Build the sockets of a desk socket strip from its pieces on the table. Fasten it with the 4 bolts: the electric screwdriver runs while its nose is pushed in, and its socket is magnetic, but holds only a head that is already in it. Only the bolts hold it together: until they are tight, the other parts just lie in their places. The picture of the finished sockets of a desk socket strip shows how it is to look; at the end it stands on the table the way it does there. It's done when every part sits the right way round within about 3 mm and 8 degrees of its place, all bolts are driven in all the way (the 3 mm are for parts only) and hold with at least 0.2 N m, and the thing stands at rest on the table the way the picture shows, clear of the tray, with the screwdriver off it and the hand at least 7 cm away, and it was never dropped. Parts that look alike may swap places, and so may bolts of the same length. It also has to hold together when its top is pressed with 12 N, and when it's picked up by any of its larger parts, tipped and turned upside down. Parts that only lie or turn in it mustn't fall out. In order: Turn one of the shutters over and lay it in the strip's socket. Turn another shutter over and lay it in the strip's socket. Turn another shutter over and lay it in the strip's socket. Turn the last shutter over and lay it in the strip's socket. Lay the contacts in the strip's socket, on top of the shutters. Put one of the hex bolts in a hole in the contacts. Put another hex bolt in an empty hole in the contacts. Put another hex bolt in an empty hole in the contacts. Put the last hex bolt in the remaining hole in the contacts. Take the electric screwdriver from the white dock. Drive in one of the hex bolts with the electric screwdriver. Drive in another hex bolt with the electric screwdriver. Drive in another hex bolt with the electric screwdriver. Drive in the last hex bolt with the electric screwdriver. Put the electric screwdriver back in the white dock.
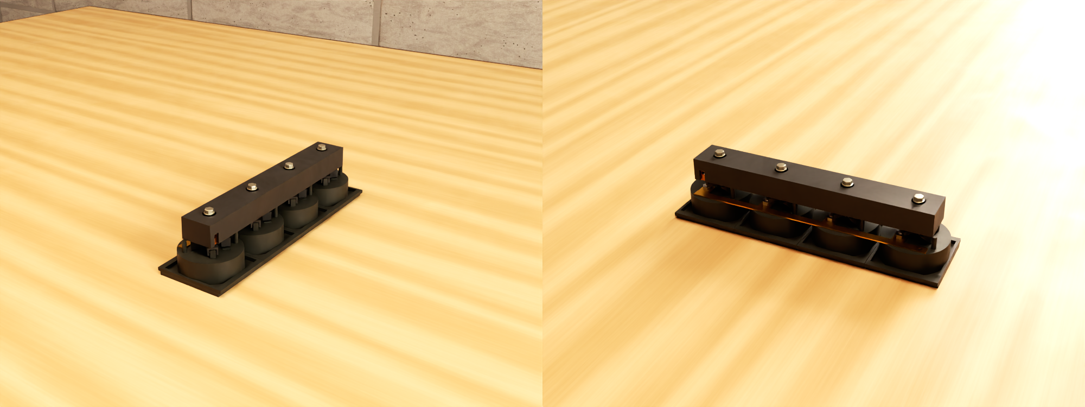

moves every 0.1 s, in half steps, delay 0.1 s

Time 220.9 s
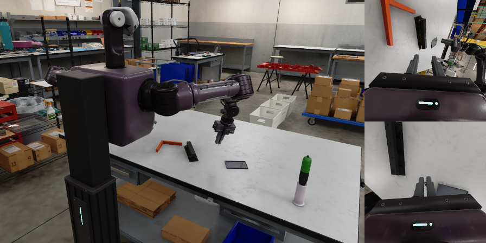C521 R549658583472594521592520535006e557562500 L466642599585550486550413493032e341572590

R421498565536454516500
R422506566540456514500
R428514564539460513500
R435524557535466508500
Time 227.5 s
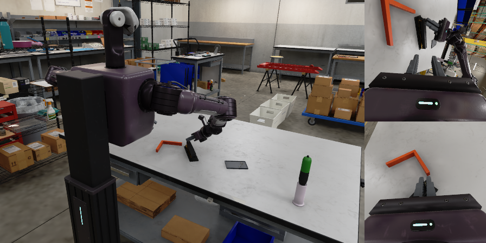C521 R514669613429551548559506580006e546592511 L466642599585550486550414493032e341572590

R500502494517500525500
R500502494512500516500
R502500496
R502500496501500501500
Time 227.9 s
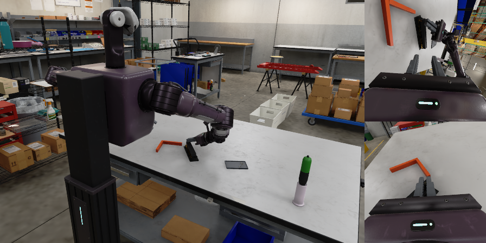C521 R514670613423536553558506581006e544598510 L466642599585550486550414493032e341572590

hold
hold
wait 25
R502500496499500499514
R502500496499500499508
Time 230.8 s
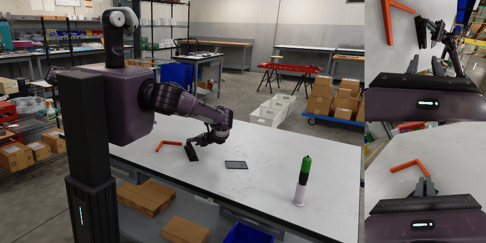C521 R514670612423535553558506581006e543599510 L466642599585550486550413493032e341572590

hold
hold
R502498496
R503492494
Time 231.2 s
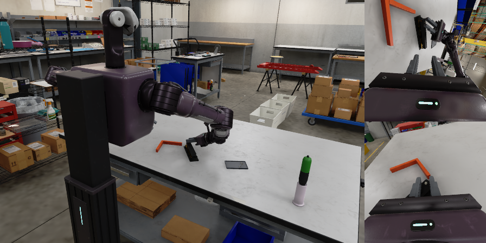C521 R514670612423535553558506581015e544598510 L466642599585550486550413493032e341572590

R509486492
R518474487497502500500
R525464480493502498510
R538456470483506496500
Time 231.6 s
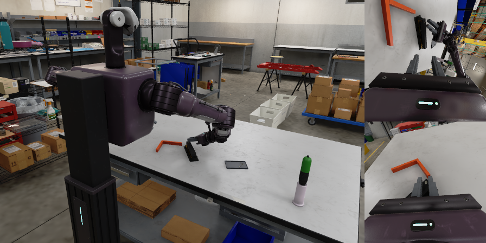C521 R517667610423537553559507580014e548594506 L466642599585550486550413493032e341572590

R551454458470512497500
R564456449456518494500
R573464443448522491500
R579470441444528489500
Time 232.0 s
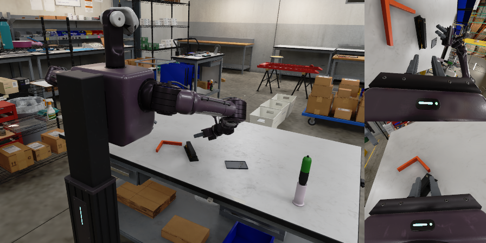C521 R530657601431553549568525569024e556580497 L466642599585550486550413493032e341572590

R582478438440534488500
R583484437443538485500
R583492437446540482500
R586504434447544481500
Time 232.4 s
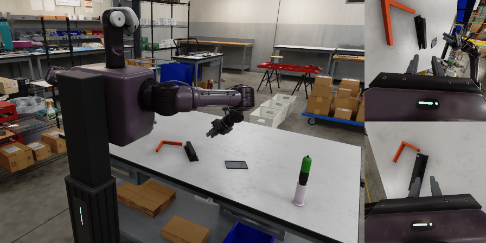C521 R548653588449578537585540534024e559567493 L466642599585550486550413493032e341572590

R589514434450546478500
R589526434454548477500
R586534434459550473500e492490521
R583540437463550472500 Le504500504
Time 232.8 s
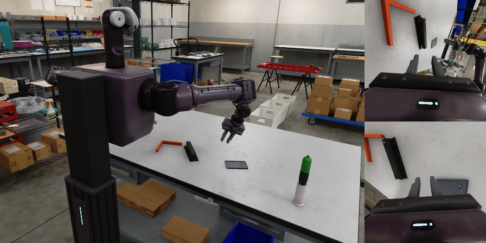C521 R565656576470593522595532493024e559564494 L466642599585550486550413493032e341572590

R579546441469548472500e492508527
R563550450475538476500
R547544465482528481500
R525548474489518488500
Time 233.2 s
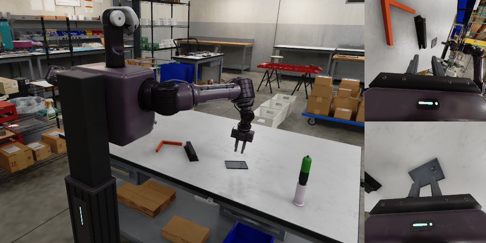C521 R583667562496600503588505453024e557566499 L466642599585550486550413493032e341571590

R512540489497508494500
R503528494
R500518497499500499500
hold
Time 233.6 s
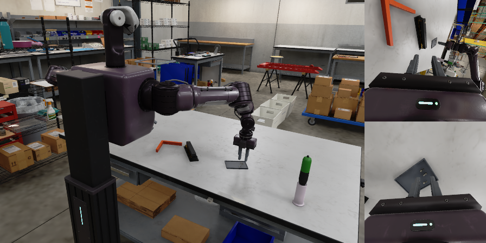C521 R586675560499600500585501448024e556570500 L466642599585550486550414493032e341571590

hold
hold
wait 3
R497500497
hold
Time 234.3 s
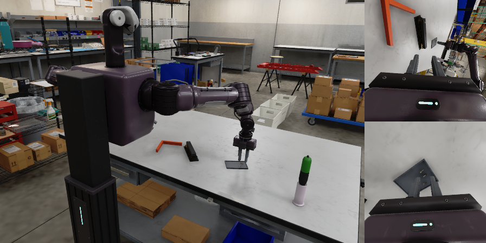C521 R586676560500600500585500448024e556570501 L466642599585550486550414493032e341571590

hold
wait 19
R499500499501500499490
R499504499
R497508497
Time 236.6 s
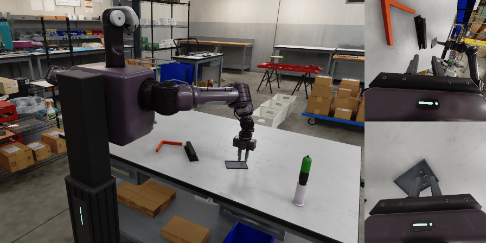C521 R586676560500600500586500448024e556570501 L466642599585550486550414493032e341571590

R497510497
R497508497500502500500
R499508499
R499508499
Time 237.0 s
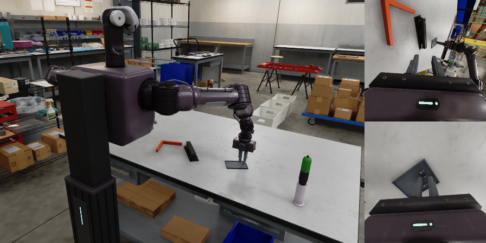C521 R585679560500600500585500447014e556572501 L466642599585550486550414493032e341571590

R497510497
R499510496
R500508497
R499506499
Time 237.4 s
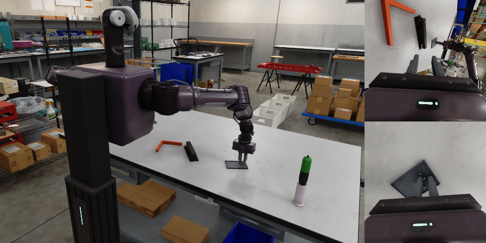C521 R585681560500600500585500447014e556573502 L466642599585550486550414493032e341571590

R499504499
R499504499
R500504497
hold
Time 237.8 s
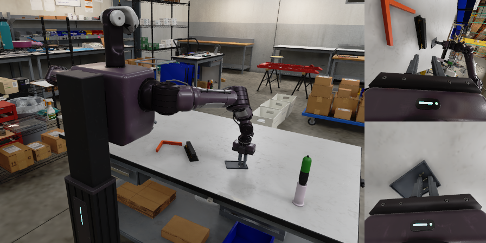C521 R585682560500600500585500447014e555574502 L466642599585550486550413493032e341571590

R499498499
hold
hold
R499498496
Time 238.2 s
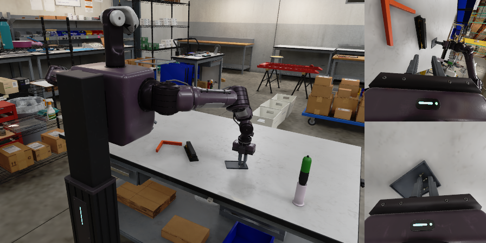C521 R585682560500600500585500447014e555574502 L466642599585550486550414493032e341571590

hold
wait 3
R499500499500500500486
hold
hold
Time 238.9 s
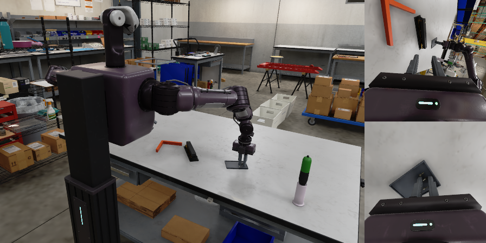C521 R585682560500600500585500447014e555574502 L466642599585550486550414493032e341571590

hold
hold
hold
hold
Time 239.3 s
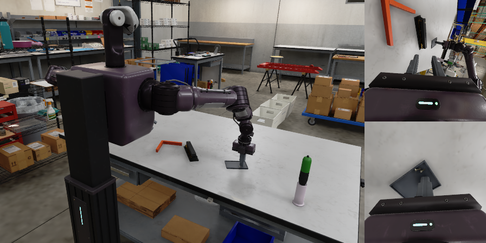C521 R585682560500600500585500447000e555574502 L466642599585550486550413493032e341571590

R500496497
R500492497
R499488499
R499488499
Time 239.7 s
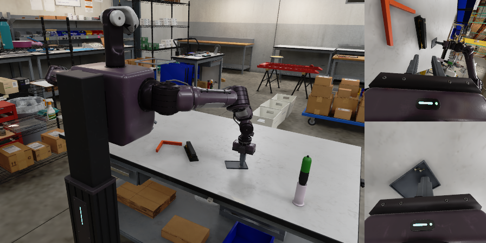C521 R585682560500600500585500447000e555573502 L466642599585550486550414493032e341571590

R499490499
R497492497
hold
R499498499
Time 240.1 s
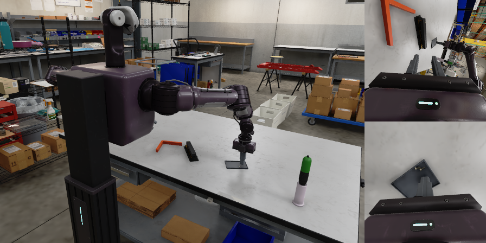C521 R585680560500600500585500447000e556573501 L466642599585550486550413493032e341571590

hold
hold
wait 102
R500494500500504500500
R501488504500512500500
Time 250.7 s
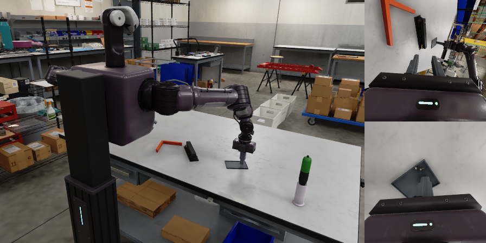C521 R585680560500600500585500447000e556573501 L466642599585550486550414493032e341571590

R507486510501530501500
R515490519500552500500
R519496523500564500500
R517498525500568500500
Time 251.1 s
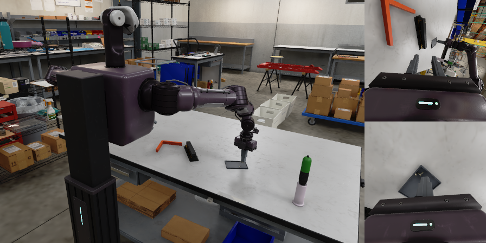C521 R588678564500600500566500425000e554574504 L466642599585550486550414493032e341571590

R515504519500556500500
R509512510500536500500
R503514503501518499500
R499510499
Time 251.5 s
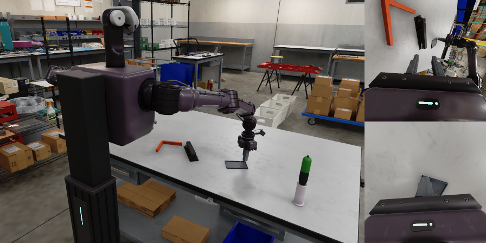C521 R591680568500600500534500406000e548581513 L466642599585550486550414493032e341571590

R496504496500500500500
R490502493
R486500491
R486498491
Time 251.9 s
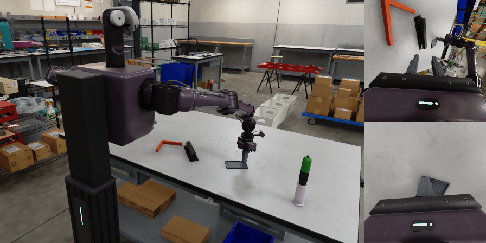C521 R590681567500600500534500406000e548581513 L466642599585550486550413493032e341571590

R483498491
R482498489
R482498489
R481498491
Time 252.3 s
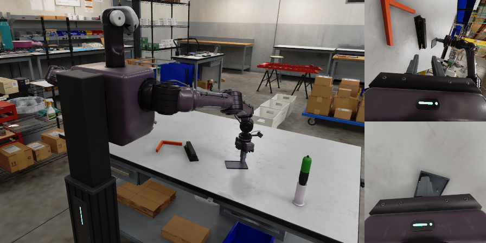C521 R587681566500600500534500406000e551580508 L466642599585550486550413493032e341571590

R480498494
R480498494
R481498491
R482498489
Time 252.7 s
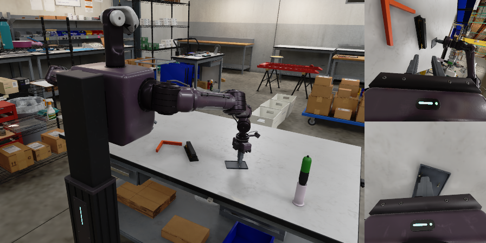C521 R583681565500600500534500406000e553579505 L466642599585550486550413493032e341571590

R483498491
R483498494
R486498494
R490498495
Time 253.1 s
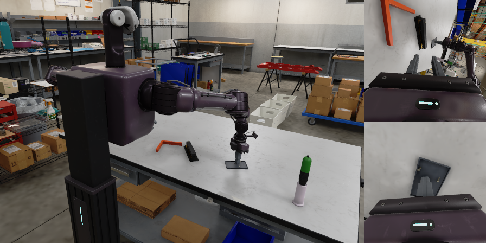C521 R579681563500600500534500406000e555578501 L466642599585550486550413493032e341571590

R494494497
R500486497
R503480497
R502478496
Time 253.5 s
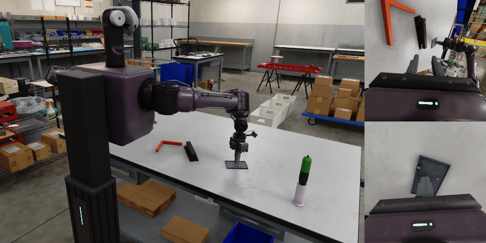C521 R579679563500600500534500406000e556577500 L466642599585550486550414493032e341571590

R500482497
hold
hold
hold
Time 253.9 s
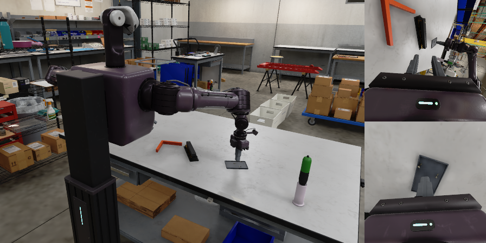C521 R579676563500600500534500406000e556576499 L466642599585550486550413493032e341571590

hold
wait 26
R497498497500504500524
R497498497500512500500
R497496497500524500500
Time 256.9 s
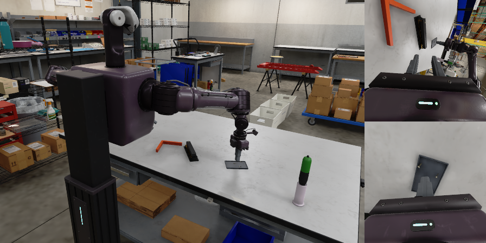C521 R579676563500600500530500405000e556576499 L466642599585550486550414493032e341571590

R499496499500538500500
R497494497500550500500
R494494497500562500500
R494494497500568500500
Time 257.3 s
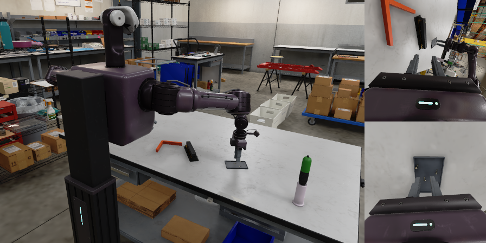C521 R579676563500600500493500400024e556578498 L466642599585550486550414493032e341571590

R494494497500570500500
R495494494500570500500
R495494494500570500500e500504500
R494494497500570500500
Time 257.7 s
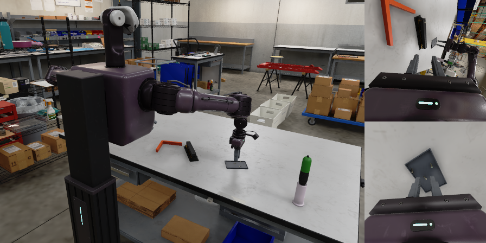C521 R578675562500600500443500418024e557579496 L466642599585550486550414493032e341571590

R494496497500570500500
R494496497500570500500
R494496497500570500500
R496496496500570500500
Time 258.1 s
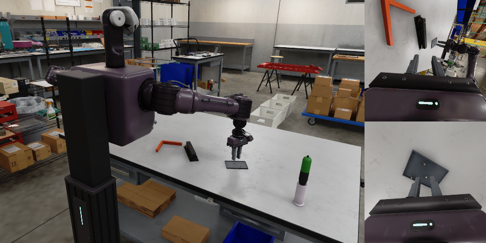C521 R577674562500600500409500459024e557581495 L466642599585550486550414493032e341571590

R496498496500570500500
R494496497500570500500
R493498495500570500500
R494498497500570500500
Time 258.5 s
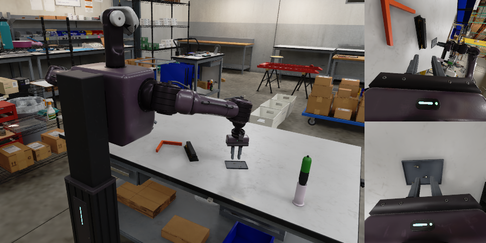C521 R576674562500600500400500505024e556583494 L466642599585550486550414493032e341571590

R496498496500570500500
R494496497500570500500e498502504
R494496497500570500500e500492506
R494498497500568500500
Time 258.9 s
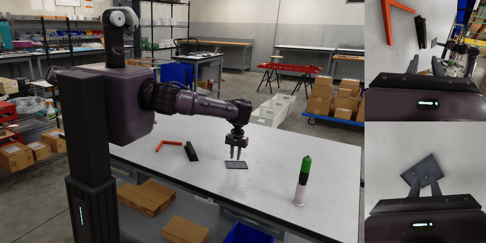C521 R575673562500600500417500556024e556585493 L466642599585550486550414493032e341571590

R496500496500568500500
R496504496500562500500
R497506497500550500500
R497506497500536500500
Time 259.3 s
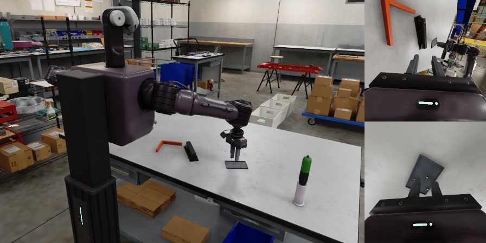C521 R575674561500600499456501590024e556587493 L466642599585550486550414493032e341571590

R497506497500522500500
R497506497
R497502497501502501500
hold
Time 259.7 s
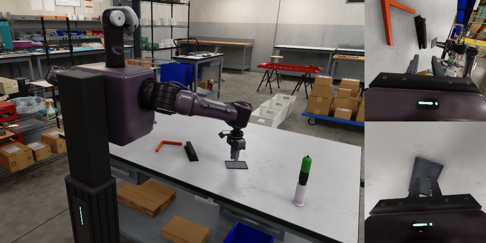C521 R574676561500600499466501594024e556588493 L466642599585550486550414493032e341571590

hold
hold
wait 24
R500500500501502499486
R499504501501508499500
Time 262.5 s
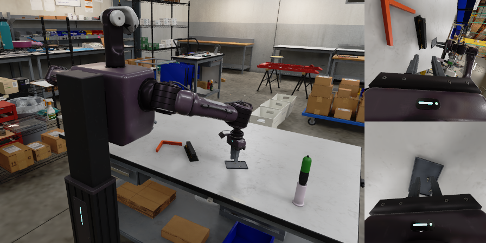C521 R574675561499600500466500594024e556588493 L466642599585550486550414493032e341571590

R497506503500512500500
R497508503500512500500
R499508501500512500500
R499508501500512500500
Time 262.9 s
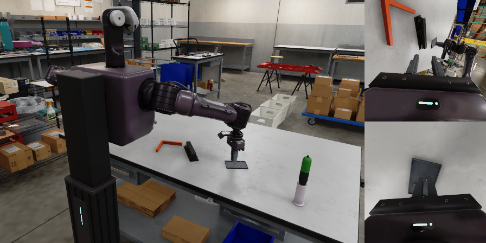C521 R574677562500600500474500597010e555589494 L466642599585550486550414493032e341571590

R499508501500512500500
R499508501499512499500
R497508503499512499500
R497508503500510500500e497498511
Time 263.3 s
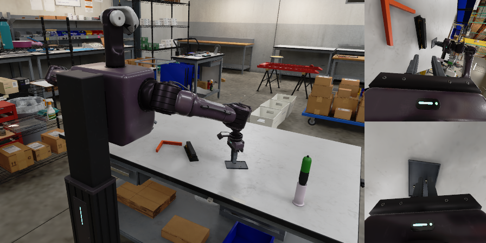C521 R574680563500600499484501599010e554590496 L466642599585550486550414493032e341571590

R499508501
R500506500501502499500
R499506499
R499506496
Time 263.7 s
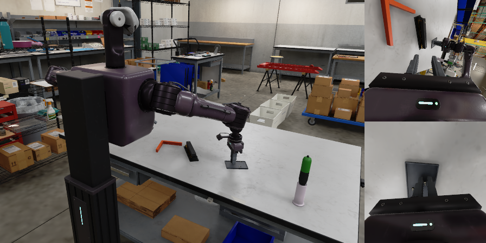C521 R574682564500600500487500599010e554590496 L466642599585550486550413493032e341572590

R499504496
R499502496
R499502499
R499504499
